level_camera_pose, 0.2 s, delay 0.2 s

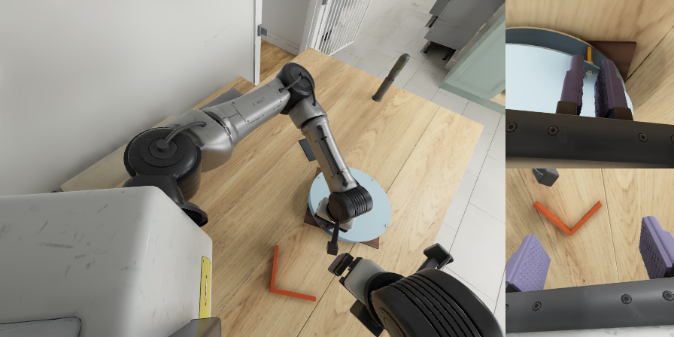R 199 414 -12, 12 98 12, 70 0 -71, 94. L 234 623 160, -1 100 -1, -87 0 50, 16. Base. Camera 688, 0 87 50, 100 0 0
R550604247512598512570500429094 L559656290499600499413500550016 B500500500

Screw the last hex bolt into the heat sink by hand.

R550603247 L559656290500600499407500464016
